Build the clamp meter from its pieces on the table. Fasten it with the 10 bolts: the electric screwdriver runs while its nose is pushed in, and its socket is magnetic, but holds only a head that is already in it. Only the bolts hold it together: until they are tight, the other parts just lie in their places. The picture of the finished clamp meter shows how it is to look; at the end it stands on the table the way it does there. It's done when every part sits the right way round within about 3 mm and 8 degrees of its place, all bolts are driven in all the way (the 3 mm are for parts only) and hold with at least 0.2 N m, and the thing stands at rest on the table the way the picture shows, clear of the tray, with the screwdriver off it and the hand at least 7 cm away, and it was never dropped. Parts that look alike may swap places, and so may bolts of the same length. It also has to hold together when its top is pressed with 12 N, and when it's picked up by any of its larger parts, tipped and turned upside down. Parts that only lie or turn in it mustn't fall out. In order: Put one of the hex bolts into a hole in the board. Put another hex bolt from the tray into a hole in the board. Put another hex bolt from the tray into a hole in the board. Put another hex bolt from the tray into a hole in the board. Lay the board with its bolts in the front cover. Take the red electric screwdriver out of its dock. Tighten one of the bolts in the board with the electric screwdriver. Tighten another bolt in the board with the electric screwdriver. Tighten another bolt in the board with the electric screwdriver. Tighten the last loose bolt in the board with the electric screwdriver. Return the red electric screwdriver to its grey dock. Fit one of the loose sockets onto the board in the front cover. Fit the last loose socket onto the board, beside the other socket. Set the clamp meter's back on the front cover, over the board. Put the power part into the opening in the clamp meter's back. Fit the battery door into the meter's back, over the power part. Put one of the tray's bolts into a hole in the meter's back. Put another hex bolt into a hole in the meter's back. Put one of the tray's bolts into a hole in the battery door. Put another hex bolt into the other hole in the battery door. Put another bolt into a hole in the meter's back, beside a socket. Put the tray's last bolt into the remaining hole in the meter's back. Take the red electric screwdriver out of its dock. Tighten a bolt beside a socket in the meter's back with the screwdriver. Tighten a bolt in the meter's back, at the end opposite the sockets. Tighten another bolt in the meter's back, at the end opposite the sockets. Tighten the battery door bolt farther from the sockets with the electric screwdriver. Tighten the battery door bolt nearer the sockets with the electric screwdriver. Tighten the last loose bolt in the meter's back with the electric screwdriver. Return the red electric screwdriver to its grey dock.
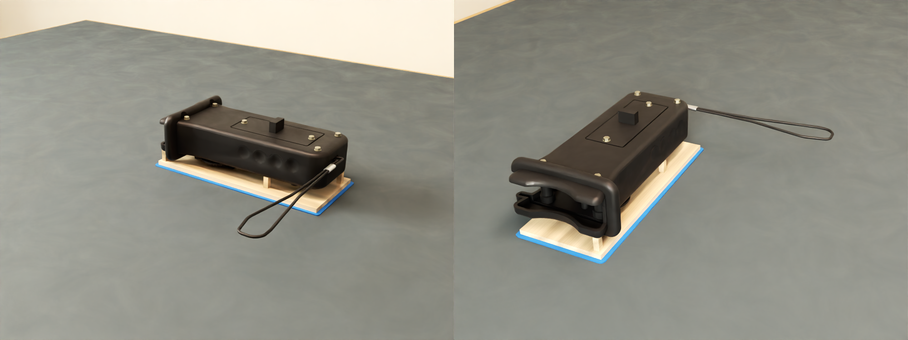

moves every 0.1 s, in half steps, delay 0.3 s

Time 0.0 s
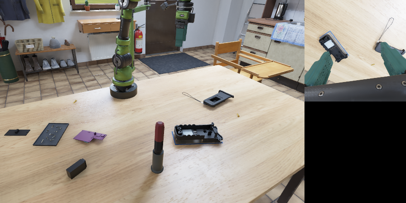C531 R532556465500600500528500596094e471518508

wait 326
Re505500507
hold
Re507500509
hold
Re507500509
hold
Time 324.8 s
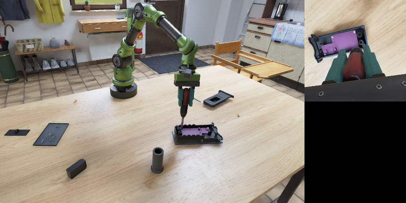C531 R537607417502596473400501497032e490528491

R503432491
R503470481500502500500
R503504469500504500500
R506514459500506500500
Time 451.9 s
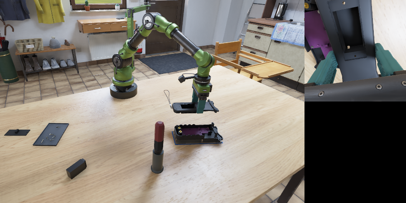C531 R555624437500600500491500600073e501537485

hold
hold
hold
hold
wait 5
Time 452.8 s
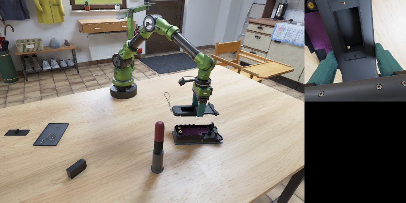C531 R555625435500600500491500600073e502539483

R502500488
R504500471
R504502451
R506504434
R505508428
R506510432
R503520455
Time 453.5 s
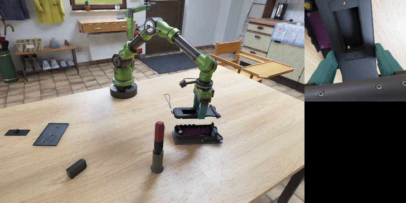C531 R556626427500600500491500600073e504545477

R501532482
R501534496
R500528502
R500516502
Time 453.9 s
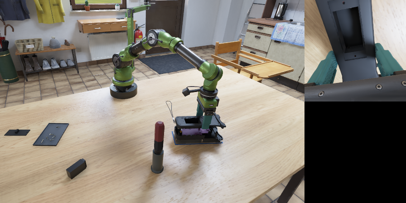C531 R557628415500600501491499600073e506553471

hold
R498510502502500502500
hold
hold
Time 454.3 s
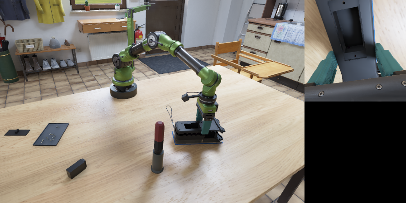C531 R557633415501600500491500600073e506554470

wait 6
R499514504
R501518504
R501520504
hold
R499520506
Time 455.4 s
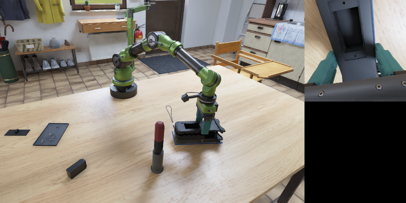C531 R557633415501600500491500600073e506554470

hold
hold
hold
hold
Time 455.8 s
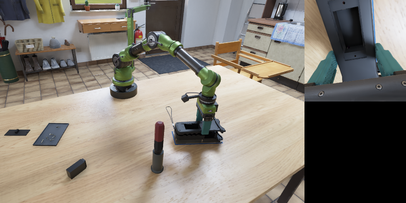C531 R558633414502600500491501600073e506554470

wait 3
R499522506
R499526506
R499530506
R501532506
R500500500500500500500
R500500502500500502500
hold
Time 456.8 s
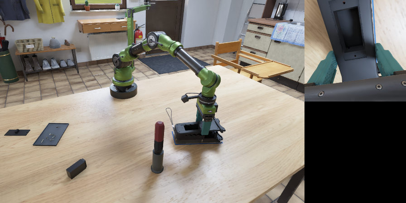C531 R557634414501600500492500600073e506554470

hold
R500500502
hold
hold
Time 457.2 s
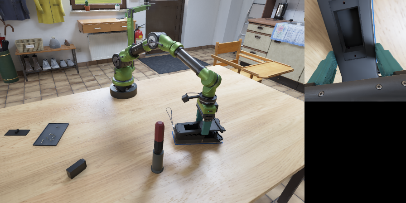C531 R557634415501600500492500600073e507555470

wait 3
R500500502
R500488502502500502500
R500474502
R500470500500500500500
R500468500
R500468500
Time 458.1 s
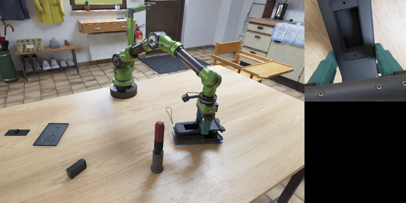C531 R558633415500600501492499600073e507555470

R501468504
R498478527
R496488553
R494492576500500502500
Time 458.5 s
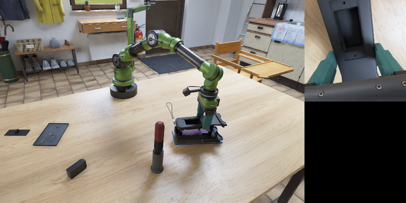C531 R558625415500600501492499600073e506552471

R492492588
R492498578502500502500
R495504556
R499512518502500502500
